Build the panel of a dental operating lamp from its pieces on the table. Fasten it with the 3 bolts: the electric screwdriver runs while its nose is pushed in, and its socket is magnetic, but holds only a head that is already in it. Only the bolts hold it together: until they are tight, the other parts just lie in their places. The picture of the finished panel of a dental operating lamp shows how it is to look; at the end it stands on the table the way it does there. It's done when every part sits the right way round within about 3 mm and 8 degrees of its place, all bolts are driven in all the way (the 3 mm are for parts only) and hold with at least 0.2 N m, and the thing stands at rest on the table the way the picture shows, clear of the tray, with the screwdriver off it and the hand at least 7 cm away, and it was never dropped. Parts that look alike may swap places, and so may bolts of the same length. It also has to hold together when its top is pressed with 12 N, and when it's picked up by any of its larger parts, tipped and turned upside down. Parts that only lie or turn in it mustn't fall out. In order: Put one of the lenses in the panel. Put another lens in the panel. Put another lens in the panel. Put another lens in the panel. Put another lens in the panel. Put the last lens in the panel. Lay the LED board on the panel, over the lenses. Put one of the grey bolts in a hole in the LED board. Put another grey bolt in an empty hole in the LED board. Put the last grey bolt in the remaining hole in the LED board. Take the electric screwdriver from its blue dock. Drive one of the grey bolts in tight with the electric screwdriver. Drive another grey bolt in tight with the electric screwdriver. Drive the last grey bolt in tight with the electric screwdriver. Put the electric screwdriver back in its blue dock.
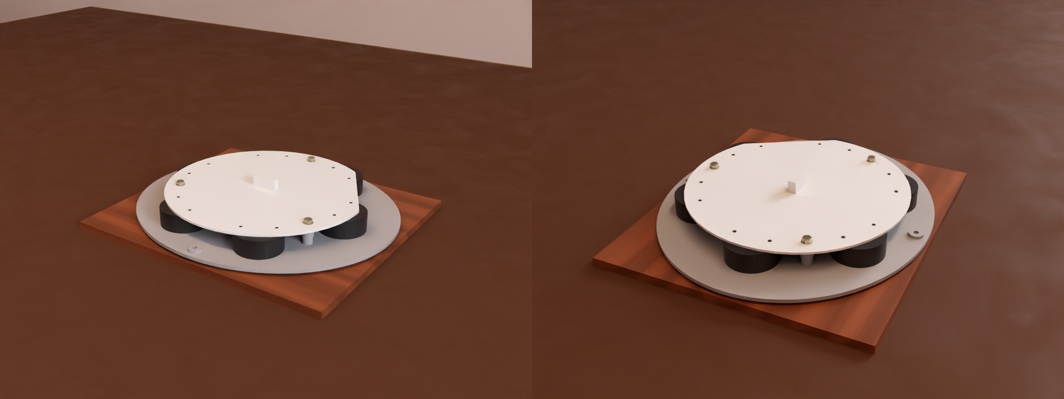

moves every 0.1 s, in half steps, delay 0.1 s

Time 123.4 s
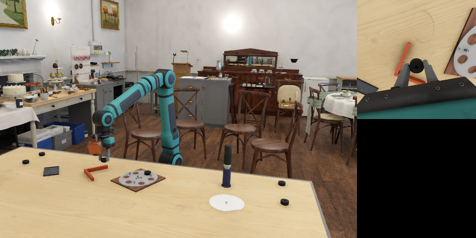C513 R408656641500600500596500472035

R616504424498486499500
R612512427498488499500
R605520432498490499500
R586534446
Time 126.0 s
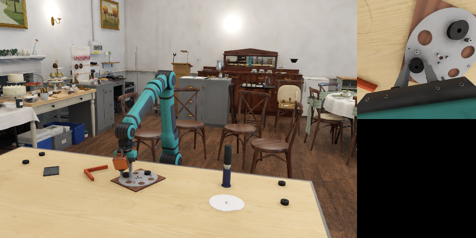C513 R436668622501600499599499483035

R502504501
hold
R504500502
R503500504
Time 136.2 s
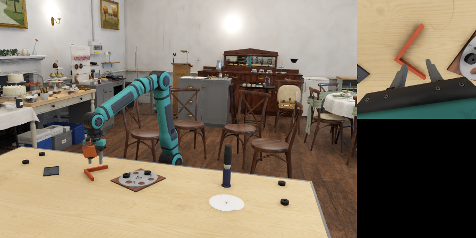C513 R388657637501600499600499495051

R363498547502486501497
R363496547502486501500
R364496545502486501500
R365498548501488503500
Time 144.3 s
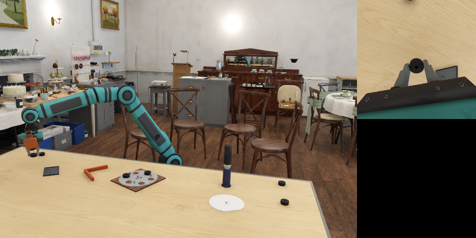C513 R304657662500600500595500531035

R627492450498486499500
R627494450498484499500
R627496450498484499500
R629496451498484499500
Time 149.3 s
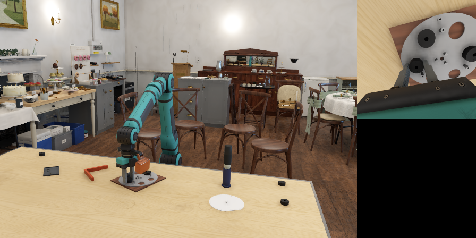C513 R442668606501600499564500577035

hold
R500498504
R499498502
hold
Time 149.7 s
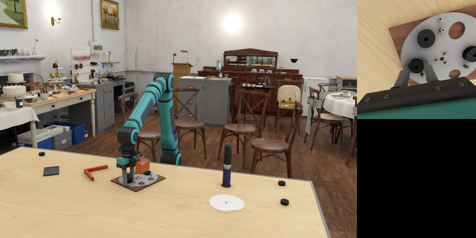C513 R442668607501600499564500577035

R502500501
hold
hold
hold
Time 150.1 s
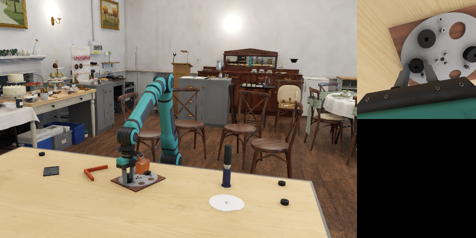C513 R442669606501600499564500577035

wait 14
R501498503500500500514
R501498503500500500509
hold
R502498501
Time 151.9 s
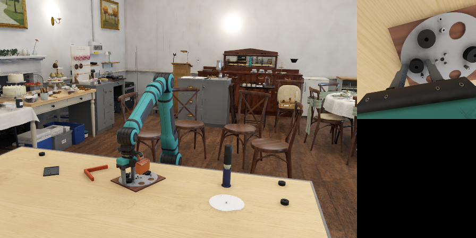C513 R442669607501600499564500577049

hold
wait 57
R501496503
R501488503
R501476503
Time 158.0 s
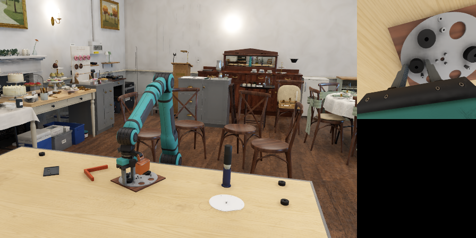C513 R442669606501600499564500577044

R493460508
R481446515
R453446532
R428454550500498500500
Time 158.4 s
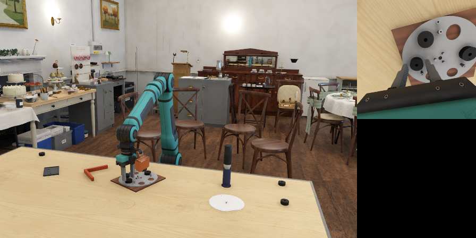C513 R440663608501600499564500577044

R405466567
R393478576
R386486580500496500500
R384492580501496503505
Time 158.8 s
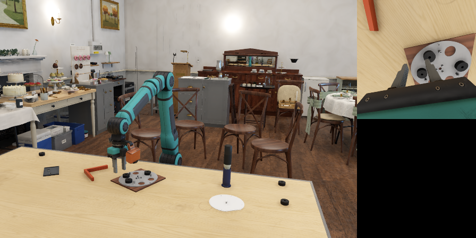C513 R427658616502600499563500578044

R384494580501494503500
R384496580501494503497
R382498579
R382500579502494501500
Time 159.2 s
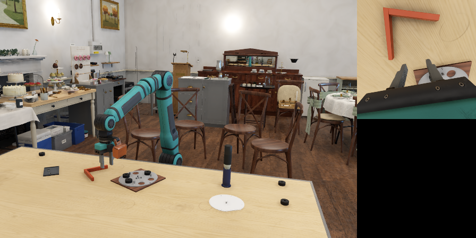C513 R406657630502600499561500580047

R382498579
R382496579501494503500
R382496579499494502500
R384496580499494502505
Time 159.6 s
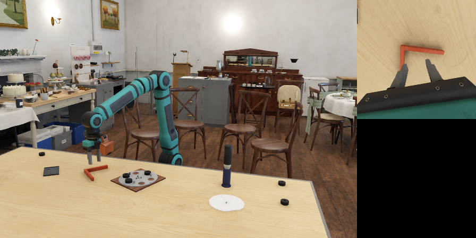C513 R387657643502600499558500581047

R381498581
R381498581502494501497
R382498579
R384498580501494503500
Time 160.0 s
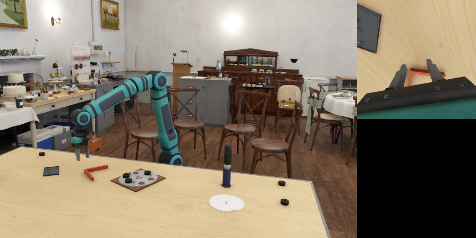C513 R367657655502600499556500583049

R384498580501494503500
R381498581501494503500
R381500581502494501500
R381500581502494501505
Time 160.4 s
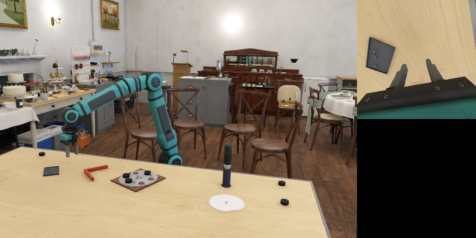C513 R348657668501600499553500585049

R382500579
R382498579501496503500
R382500579501496503497
R384498580501494503500
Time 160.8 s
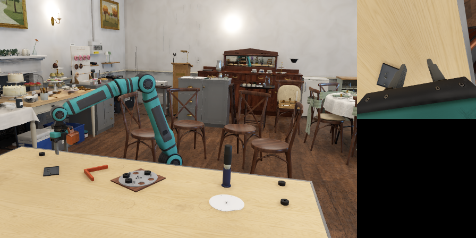C513 R329658681501600499550500586053

R384500580
R384500580502494501500
R385504579
R388510576
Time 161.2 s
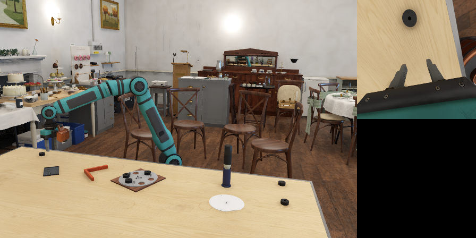C513 R310658693501600499548500588051

R403520566499498502504
R421530553
R450534534499500502497
R473530520
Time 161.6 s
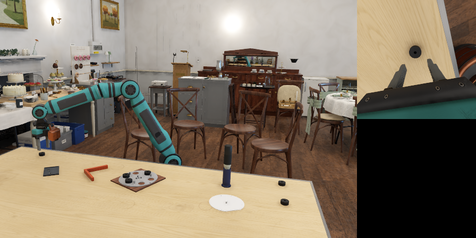C513 R294662703501600499546501589055

hold
hold
R501500503
hold
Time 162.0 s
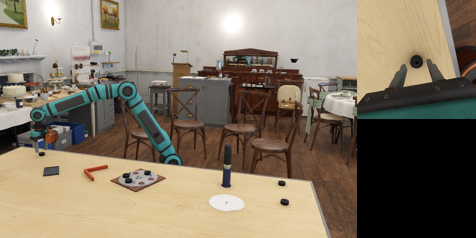C513 R292665705501600499547501588052

hold
R502498501
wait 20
R501498503500500500496
R501502503
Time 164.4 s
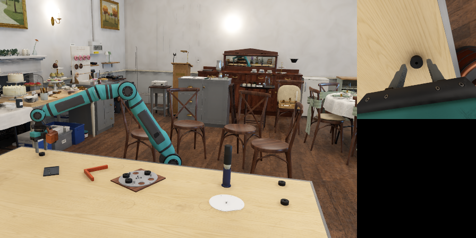C513 R292666705500600499547501588048

R501508503500500500496
R502516501
R502522501
R502522501
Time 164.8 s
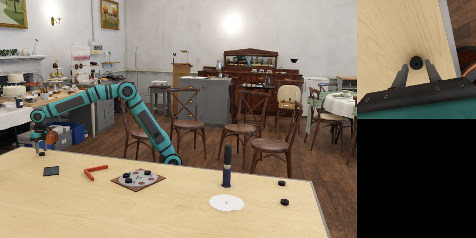C513 R292667705501600499547501588044

R501518503
R501510503
R501504503500500500503
R502500501
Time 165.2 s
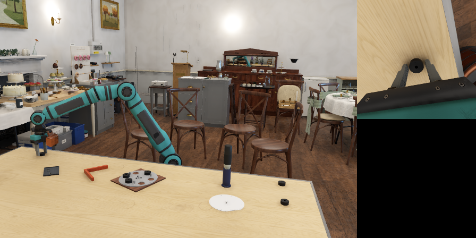C513 R292671705501600499547501588047

R502498501500500500496
hold
R502498501500500500496
hold
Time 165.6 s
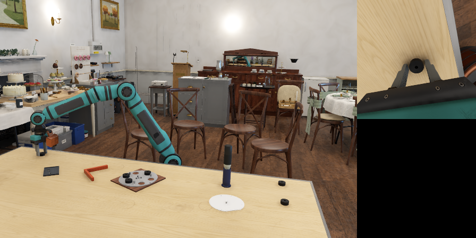C513 R292671705501600499547500588040

R501498503500500500496
hold
R501496503500500500496
hold
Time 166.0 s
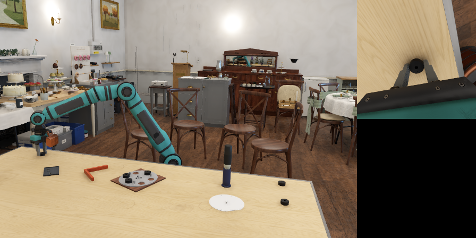C513 R292671705501600499547500588035

hold
hold
R502498501499500502496
hold
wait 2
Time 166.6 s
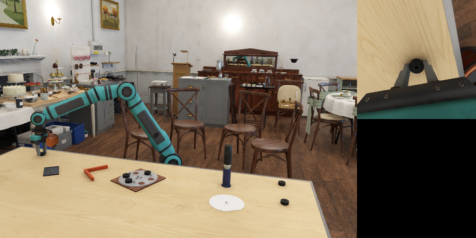C513 R292671705500600499547501588035

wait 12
R501496503
R501488503
R504476502
R515456497
R528438490500498500500
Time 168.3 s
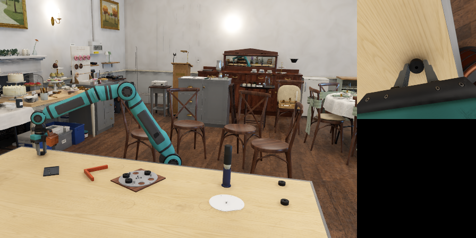C513 R292668705500600499547501588035

R558432477500496500500
R585436464500492500500
R612454453501488498500
R624468447501484498500
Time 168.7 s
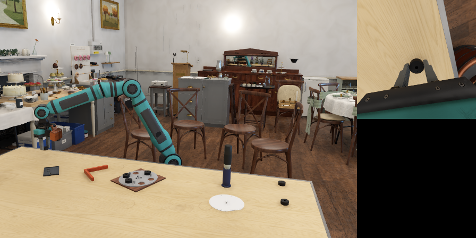C513 R304659700500600499544501590035

R630480445499482497500
R632488444498480499500
R632492444498478499500
R632496442498476499500
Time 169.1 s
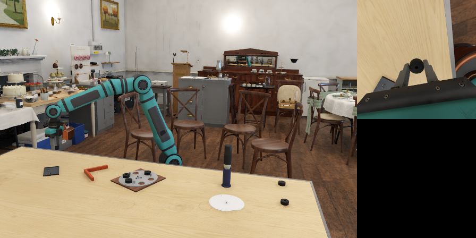C513 R325656690500600499534500594035

R632498442499476497500
R631500443499476497500
R631498443500476500500
R632498444500476500500
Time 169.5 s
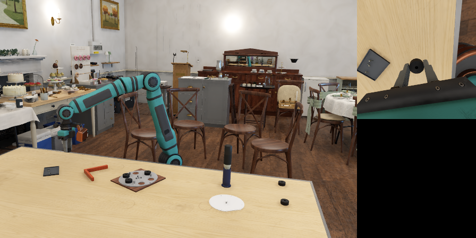C513 R346657681501600500521500598035

R633496443500476500500
R633496443499476497500
R632496442499476497500
R632498442499476497500
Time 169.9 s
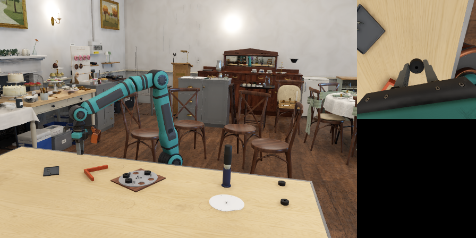C513 R365656672500600500509500600035

R632498442498476499500
R633498440498476499500
R633496440498476499500
R632496442499476497500
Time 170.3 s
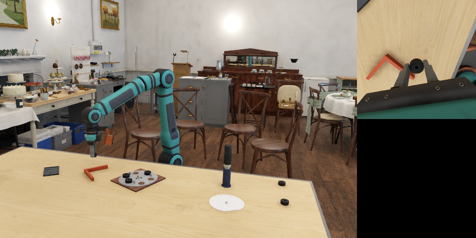C513 R389656661500600500494500600035

R632496442499476497500
R633496443499476497500
R632496442498476499500
R633496443498478499500
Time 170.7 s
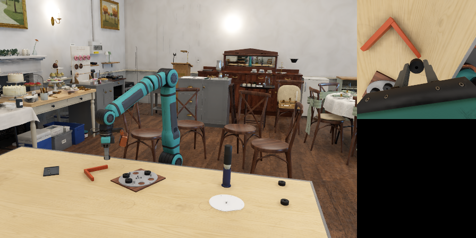C513 R410656652501600500480500598035

R632498442498478499500
R633500440499480497500
R630508441499484497500
R625518445499488497500
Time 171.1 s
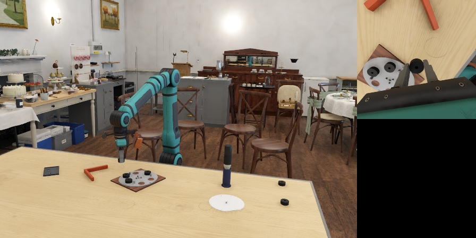C513 R429657643501600500470500595035

R604532454498492499500
R580544466
R547546480
R524540490
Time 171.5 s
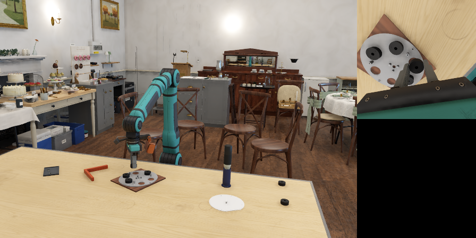C513 R445662636501600500466500594035

R508524498
R503512499
hold
hold
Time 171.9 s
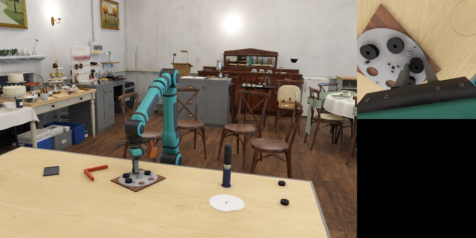C513 R447667635501600500466500594035

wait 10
R502498501
R502502501
R502504501
R502506501
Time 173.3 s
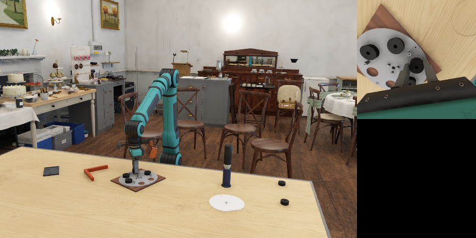C513 R447667635501600500466500594035

R502504501
R502504501
hold
R501500503
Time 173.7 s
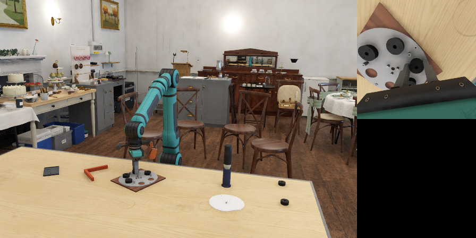C513 R447668635501600500466500594035

hold
hold
R501498503
hold
R502500501
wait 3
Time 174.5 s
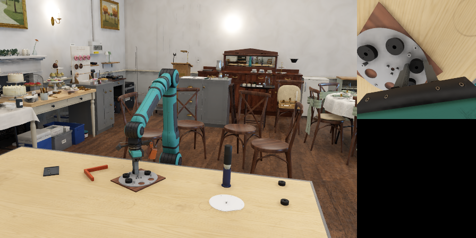C513 R447669635501600500466500594035

R501498503
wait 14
R502498501500500500514
R502500501500500500509
hold
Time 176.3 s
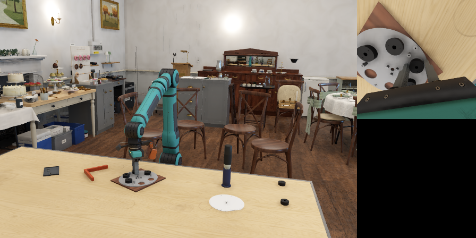C513 R447669635501600500466501594048

hold
hold
hold
hold
R501496503
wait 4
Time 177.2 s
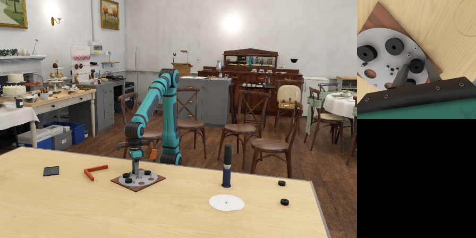C513 R447669635501600500466500594044

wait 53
R502494501
R502484501
R506470501
R515452501
R538444502
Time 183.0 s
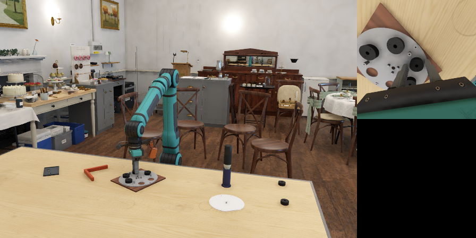C513 R447666635501600500466500594044

R570446501500498500500
R601458502
R626470502500496500500
R637480504500496500500
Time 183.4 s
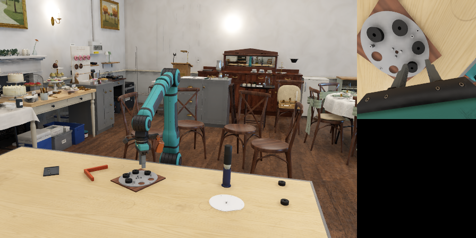C513 R461658635501600500465500594044

R644490503500494500500
R645496501501494498504
R645498501499494497500
R645498501499494497500
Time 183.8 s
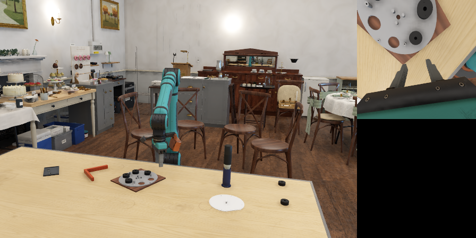C513 R481657635500600501463500593048

R645498501499492497500
R645500501
R645500501501492498500
R643502500501492498500
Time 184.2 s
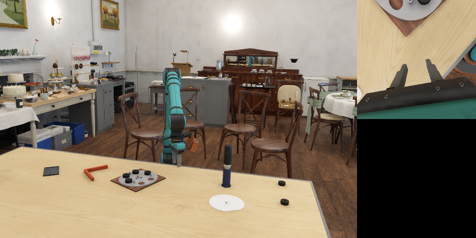C513 R507657635501600500459500591048

R645502501
R645502501499494497500
R646500499499492497500
R646498499499492497500
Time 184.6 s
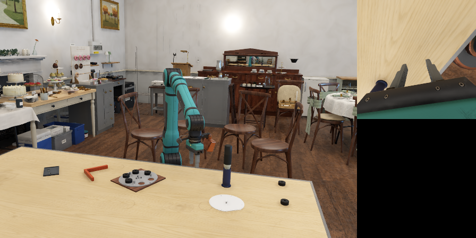C513 R530658635500600501455500589048

R645498497498492499500
R645498497500492500500
R644498494501492498500
R643498491501494498504
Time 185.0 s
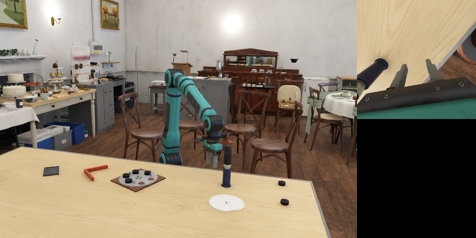C513 R554657634500600500451499587048

R642498486499494497500
R642498481499494497500
R641498479499492497500
R641498474501492498500
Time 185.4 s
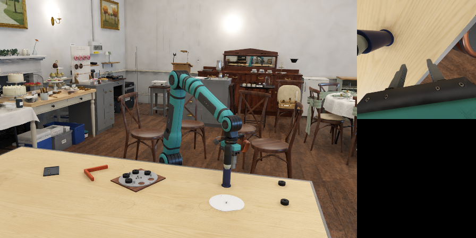C513 R577657631500600500448500586052

R639498470501492498500
R637500465501492498503
R636500460
R635500452498494499496
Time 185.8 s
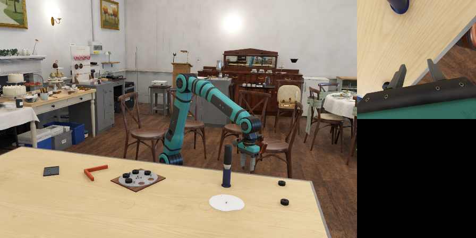C513 R597657627500600501445499583055

R632500449498494499500
R630502445498494499500
R626508443
R616516445501496498500
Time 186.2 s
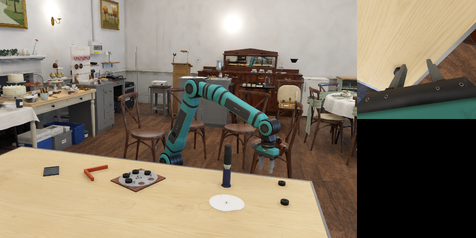C513 R621658617500600500442500582052

R598528453
R571532466
R542532482
R520524493498500499500
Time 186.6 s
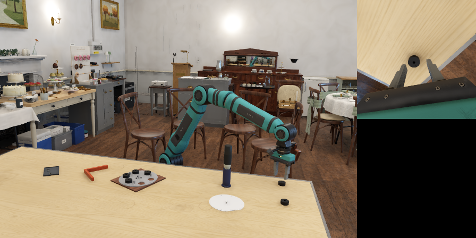C513 R634663611500600501441499581052

R506514497
hold
hold
hold
